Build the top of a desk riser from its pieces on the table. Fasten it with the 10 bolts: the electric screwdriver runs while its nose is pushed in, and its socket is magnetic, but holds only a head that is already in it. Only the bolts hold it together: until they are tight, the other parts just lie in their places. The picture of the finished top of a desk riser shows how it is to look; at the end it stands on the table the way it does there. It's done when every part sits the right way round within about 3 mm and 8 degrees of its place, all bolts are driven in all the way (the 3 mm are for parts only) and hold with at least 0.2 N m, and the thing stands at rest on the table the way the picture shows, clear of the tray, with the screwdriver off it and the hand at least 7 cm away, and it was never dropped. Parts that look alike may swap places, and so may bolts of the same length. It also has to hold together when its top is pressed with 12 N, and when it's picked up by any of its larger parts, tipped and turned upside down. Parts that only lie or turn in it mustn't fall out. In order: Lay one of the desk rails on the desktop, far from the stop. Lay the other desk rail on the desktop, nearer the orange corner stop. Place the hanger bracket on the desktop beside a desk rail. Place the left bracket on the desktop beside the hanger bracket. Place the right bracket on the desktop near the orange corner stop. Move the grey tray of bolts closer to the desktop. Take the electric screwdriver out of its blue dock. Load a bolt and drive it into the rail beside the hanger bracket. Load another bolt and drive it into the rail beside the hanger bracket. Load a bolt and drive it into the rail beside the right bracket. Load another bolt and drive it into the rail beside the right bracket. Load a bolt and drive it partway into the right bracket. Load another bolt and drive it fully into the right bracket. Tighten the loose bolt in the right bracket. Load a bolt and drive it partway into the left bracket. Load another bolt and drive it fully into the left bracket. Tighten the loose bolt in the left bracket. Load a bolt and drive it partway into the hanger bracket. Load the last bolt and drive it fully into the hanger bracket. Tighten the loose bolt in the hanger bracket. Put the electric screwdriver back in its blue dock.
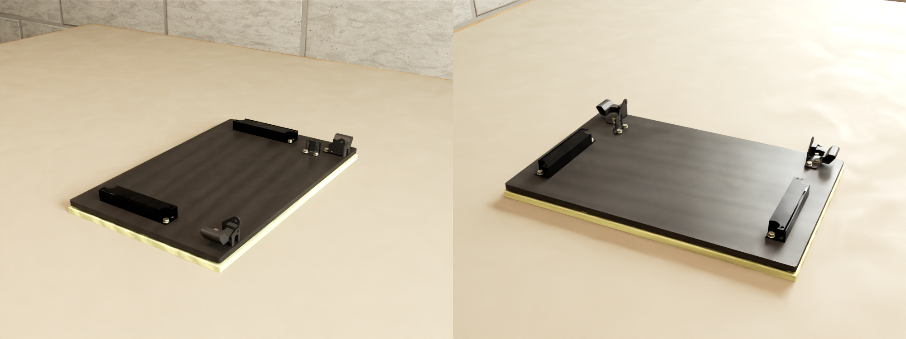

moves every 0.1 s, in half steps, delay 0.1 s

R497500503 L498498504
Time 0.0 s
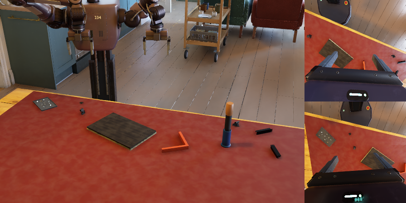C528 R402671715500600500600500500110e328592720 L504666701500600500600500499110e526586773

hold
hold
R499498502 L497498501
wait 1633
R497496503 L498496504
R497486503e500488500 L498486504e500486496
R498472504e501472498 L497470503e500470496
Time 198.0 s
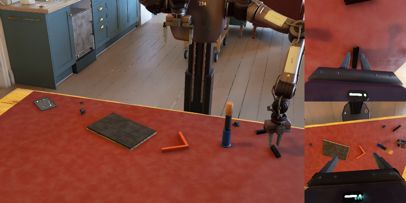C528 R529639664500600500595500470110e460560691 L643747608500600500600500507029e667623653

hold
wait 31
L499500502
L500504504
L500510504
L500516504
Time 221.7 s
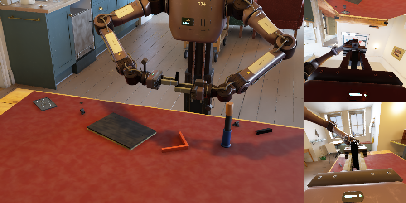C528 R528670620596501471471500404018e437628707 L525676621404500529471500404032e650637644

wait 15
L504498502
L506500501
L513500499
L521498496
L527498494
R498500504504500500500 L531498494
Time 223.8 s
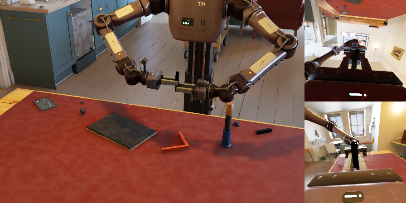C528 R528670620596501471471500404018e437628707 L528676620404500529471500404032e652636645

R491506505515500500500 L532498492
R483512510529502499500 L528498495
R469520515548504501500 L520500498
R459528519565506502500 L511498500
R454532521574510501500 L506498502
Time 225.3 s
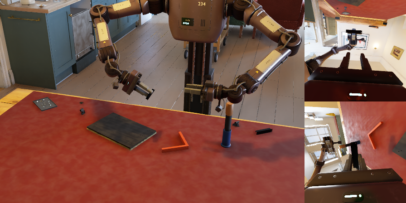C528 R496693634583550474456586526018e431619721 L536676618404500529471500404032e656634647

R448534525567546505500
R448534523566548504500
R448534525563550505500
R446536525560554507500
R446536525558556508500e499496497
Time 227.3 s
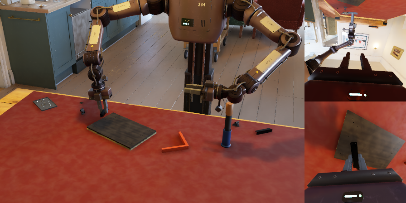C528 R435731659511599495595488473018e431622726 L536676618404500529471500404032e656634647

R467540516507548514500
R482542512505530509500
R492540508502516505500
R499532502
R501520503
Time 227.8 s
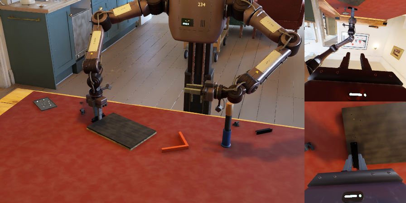C528 R427743663500600500578500437018e433628723 L536676617404500529471500404032e656634647

R502510501
hold
hold
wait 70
R503498503
R504502506
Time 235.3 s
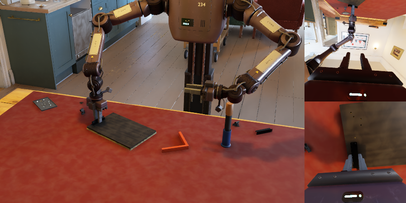C528 R427746663500600499578500437018e433630722 L536676618404500529471500404032e656634647

R507506509
R510508511
R510508511
R509506510502500501500
R506506507
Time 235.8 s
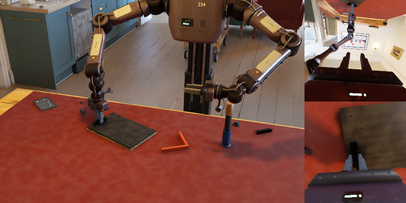C528 R428748665499600500578500437018e433630723 L536676618404500529471500404032e656634647

R503504503
R502504501
hold
R501502503
hold
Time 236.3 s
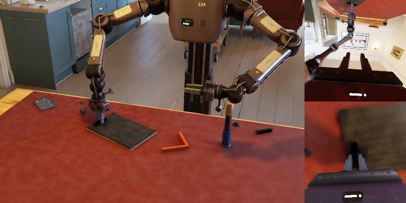C528 R429749666499600500578501437018e434631722 L536676618404500529471500404032e656634647

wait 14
R501502503500500500515
R501502503500500500512
hold
hold
hold
hold
hold
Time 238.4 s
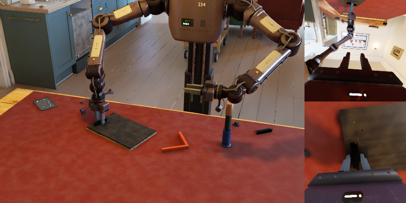C528 R429750666500600500578501437030e434631722 L536676618404500529471500404032e656634647

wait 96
R502494501 L508500501498500499492
R502486501 L519504502499500497500
R504474502 L537508501498500495500e514480504
R504460502500496500500 L559512499496500489500
R505452498500484500500 L580518497495500487500
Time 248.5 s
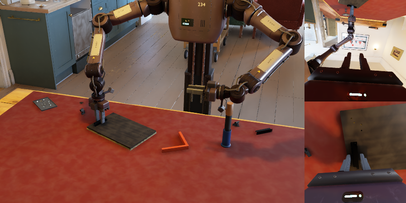C528 R429746666500600500578501437030e433628724 L542678617404504529471500404024e660630648

R512452492498466499500 L594522499496500485500
R516460489500454500500 L601524498496500483500
R517472486500446500500e497486486 L604526497495502482500
R514484487500450500500 L603526494495502482500
R510490491500464500500 L601526494495500482500
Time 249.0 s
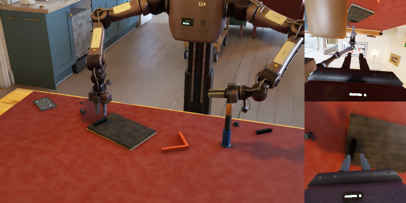C528 R432736663500600500594500466030e431624725 L565684616406518528471500404024e668622654

R506494496500480500500 L602526496495500482500
L601526498495502482500
L601526498495502482500
L601526498495500482500e506476502
L600530502496500479500
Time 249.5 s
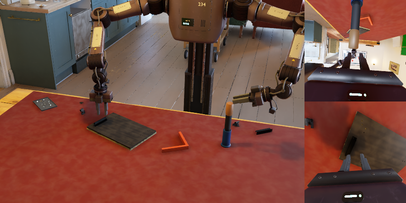C528 R433735661499600500599500484030e431623724 L594691614410535527471500404024e674614660

L598534505495500476500
L597540512495498472500
L595544517495498465500
L594550525496496463500
L595552528497496462500
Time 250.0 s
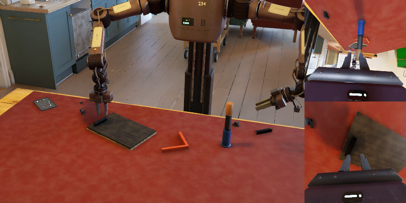C528 R433735661499600500599500483030e431623723 L621701616421557523473502404024e676610663

L594552530495494461500
L593550527495494461500
L586552528496492459500
L573552534496488459500
L551554544497480457500
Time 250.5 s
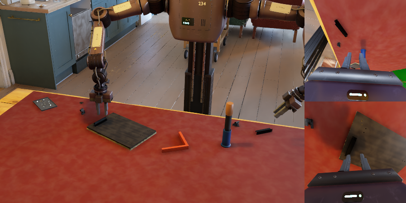C528 R433735661499600500599500483030e431623723 L646716623446582516481507402024e680608671

L524554556498472454500
L499554563498466454500
L483556569498462455500
L479556565496464459500
L480554552493470466500
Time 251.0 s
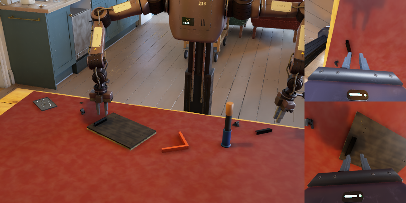C528 R433735662499600500599500483030e431623723 L652732639481598505512508401024e683606680

L487550536494478478500
L492546523497486488500
L498536510
L500524504
L501512503
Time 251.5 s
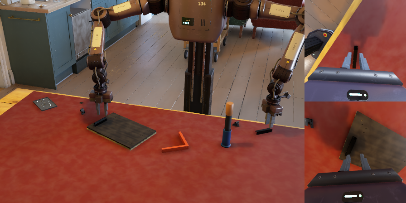C528 R433735661500600500599500483030e431623723 L648745647500600500530500405024e680611671

hold
hold
hold
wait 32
L499500502
L500504500498500499500
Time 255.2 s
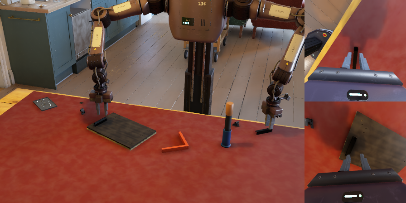C528 R433735661500600500599500483030e431623723 L648746647499600500530500405024e680612670

L500510500
L499518502
L499522502
L500520500
L498516499
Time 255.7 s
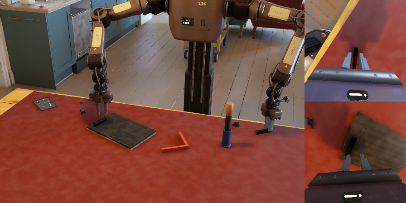C528 R433735661500600500599500483030e431623723 L648750647500600499530499405024e678614667

L500510500e498512499
L501506503
hold
hold
L500498500498500499476
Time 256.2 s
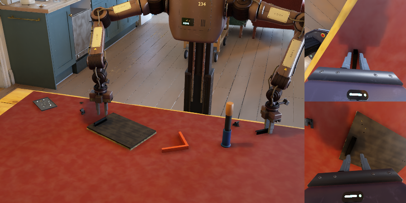C528 R433735661499600500599500483030e431623723 L648753647500600499530499405024e677616666

hold
hold
hold
hold
hold
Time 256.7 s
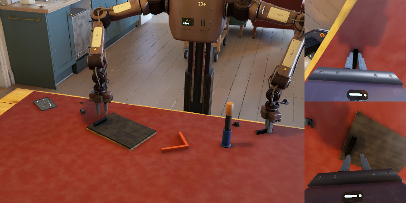C528 R433735661500600500599500483030e431623723 L648753647500600499530499405013e677616666

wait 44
R506498501497500497500 L499494502
R519494497493498495500 L499486502
R536486492489498491500 L497474503
R558480486483500484500 L494462504499498502500
R579474478477500477500 L479458504
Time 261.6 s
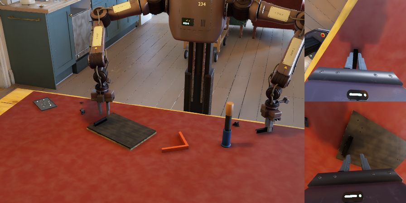C528 R437734660504600495599496484030e431623726 L648750647500600498530498405013e679614668

R596468474472498475500 L460458502499496506500
R603464473471498472500 L436466503499494508500
R606464472469500471500 L413478504498492510500
R605464469467498470500 L398484504497492512500
R602462470469498471500 L395486505497492512500
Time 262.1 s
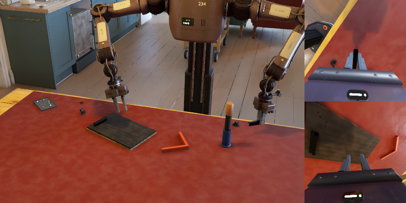C528 R463725653527592470595469490030e430621735 L634740647494600497535499406013e680612671

R601462472469500471500e501502507 L394488504497492512500
R603462473467500470500 L394488504497490512500
R603460473467498470500 L394484504497490512500
R604460475469498471500 L395484505498492514500e465528454
R601462474468500473500 L395484505498492514500
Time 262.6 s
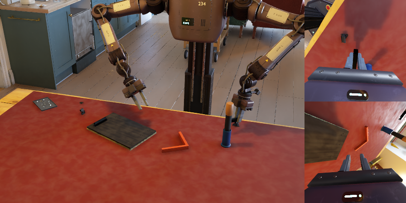C528 R491715644549569447583444504030e431623737 L604737648484598494543501410013e674619661

R596464474470500474500 L394486504498490514500
R585472474475498478500e515542470 L393484501498490514500
R574486471483500484500 L393482495497488516500
R557498468489500491500 L393478491498488519500
R541508472493500495500 L396478488500488520500
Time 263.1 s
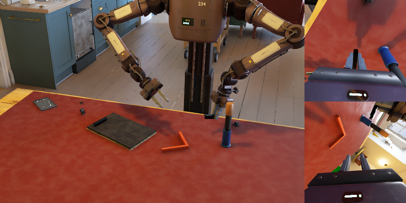C528 R518707635562541433569430521030e435636729 L572732648469595489552507415013e659630647

R527510479 L398476484499486522500e453524473
R517508486 L399474480500486524500
R509504493 L403468471501484529500
L410464461501482533500
L422462453503480534500
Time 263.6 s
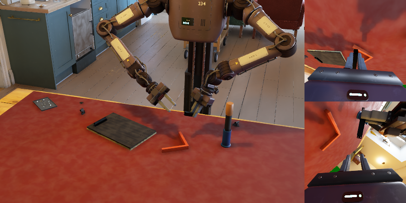C528 R523709630563539432567430522030e438640725 L546726643453587485559519422013e650635643

L435462450503482534500e487508494
L453468458503486528500
L470478469502490520500
L485488485502494512500
L495494496
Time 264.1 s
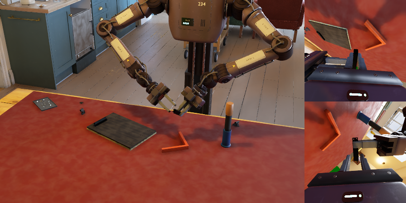C528 R523709630562539432568430522030e438640725 L529718631434572479563538432013e647638642

L500496500499500502500
hold
hold
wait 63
R503500499
R506502496
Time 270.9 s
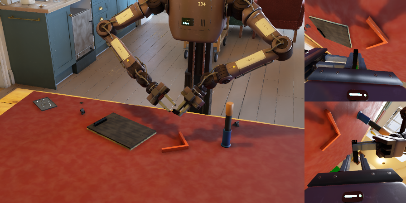C528 R523709630562539432568430522030e438640725 L529717630433571479563539433013e647638642

R511504494
R515508491
R516508489
R515506491
R512506492
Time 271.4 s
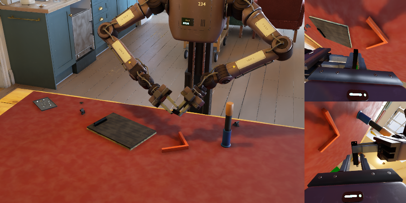C528 R526711628563539432567430522030e440643723 L529717630433571479563539433013e647638642

R510504491
R508502492
R507502494
hold
R502500501
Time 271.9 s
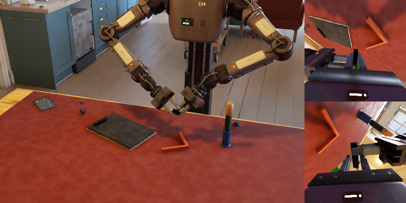C528 R528712625562539432568430522030e441645720 L529717630433571479563539433013e647638642

R501498503500500500471
R501498503
hold
hold
hold
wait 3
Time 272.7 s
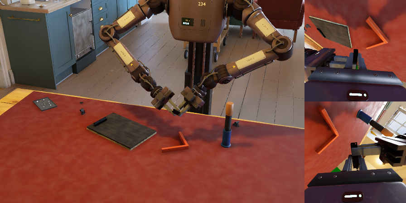C528 R528712625562539432568430522018e442645720 L529717630433571479563539433013e647638642

hold
hold
hold
hold
hold
hold
hold
hold
hold
L501500503500500500514
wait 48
L504494502
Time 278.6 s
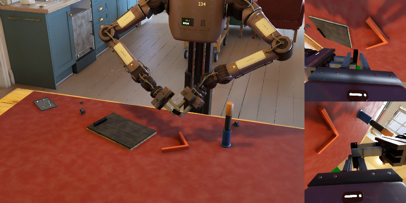C528 R528712625562539432568430522018e442645720 L529717630433571479563539433027e647638642

L507490503
L513486506
L518484508
R499500502502500501500 L523478508
R493504501506502502500 L525476508
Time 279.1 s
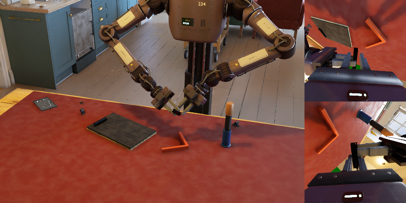C528 R528712625563539432568430522018e442645720 L532714631433571479563539433027e650636643

R478510499515504506500 L520478509
R464518498525506508500 L517484507
R447528497536508513500e487470479 L511490505
R434534497544512519500 L506494502
R425536498550516521500
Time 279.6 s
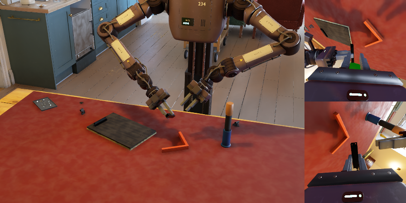C528 R519718624555558440574433502018e439641718 L536709632433571479563539433027e655633645

R420536498551518524500 L501498503
R420536498548518525500
R422534499547520527500
R422534499547522527500e527490427
R422532499545522528500
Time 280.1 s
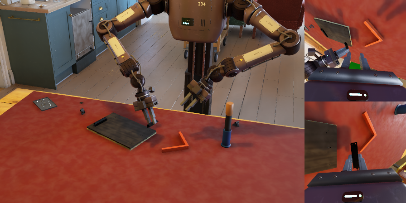C528 R495729623526592470583463458018e441636704 L536709632433571479563539433027e655632645

R424534500541522531500
R432534501537522529500
R449536502529518523500
R466540503519510517500
R481542503510506511500
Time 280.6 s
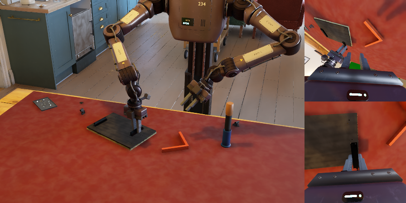C528 R479738623503600497578495438018e451636689 L536709632433571479563539433027e655632645

R492538503
R497526503
R499516502
hold
hold
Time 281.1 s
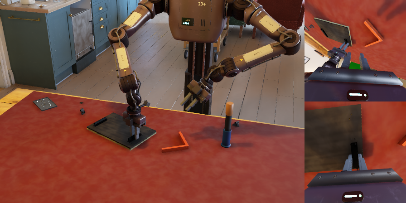C528 R477746623500600500577500437018e457640685 L537709632433571479563539433027e655632646

R501498503
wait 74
R502500505
R505504509
R506508511
R508510512
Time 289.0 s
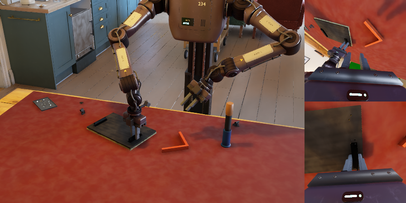C528 R477747624500600500577500437018e457640686 L537709632433571479563539433027e655632646

R506510511
R503508508
R501504503
R499502502
R501502503
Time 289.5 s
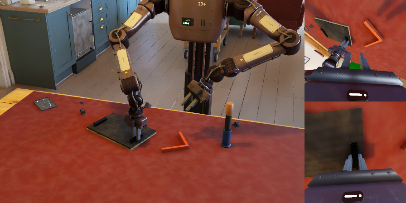C528 R478749625500600499577500437018e457642687 L537709632433571479563539433027e655632646

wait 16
R499502502500500500515
R499502502500500500512
hold
hold
hold
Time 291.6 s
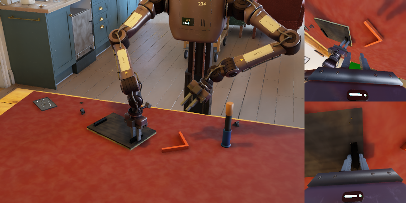C528 R478750625500600500577500437030e458642686 L537709632433571479563539433027e655632645

R501498503
hold
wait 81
R501494503
R501486503
R500474504e491484496
